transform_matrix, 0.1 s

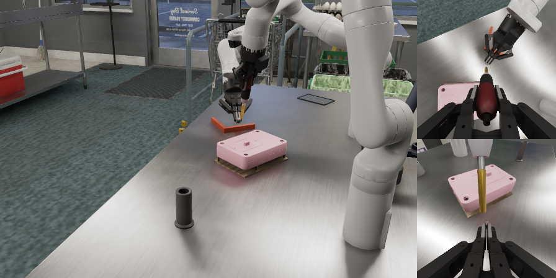R 492 -148 87, -34 73 -60, 91 42 0, 1. L 438 -49 247, 20 -40 -90, -54 -81 24, 29. Camera 152 1186 579, 29 -87 -39, -95 -32 0
right matrix: -0.254 0.907 -0.337 0.492 0.541 0.422 0.728 -0.148 0.802 0.003 -0.597 0.087; gripper: 0.001
left matrix: 0.821 -0.537 0.196 0.438 -0.434 -0.808 -0.398 -0.049 0.372 0.242 -0.896 0.247; gripper: 0.029

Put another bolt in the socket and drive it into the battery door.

right matrix: -0.289 0.898 -0.330 0.487 0.494 0.436 0.752 -0.145 0.820 0.055 -0.570 0.088; gripper: 0.000
left matrix: 0.820 -0.537 0.197 0.438 -0.433 -0.808 -0.399 -0.049 0.373 0.242 -0.896 0.247; gripper: 0.000
